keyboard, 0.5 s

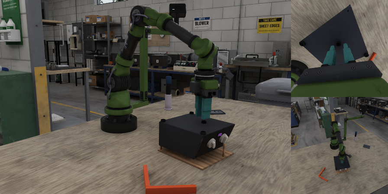R 197 233 850, 0 100 0, 36 0 -93, 27. Camera 378, 0 20 98, 100 0 0

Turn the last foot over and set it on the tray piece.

> d2 f17 w2
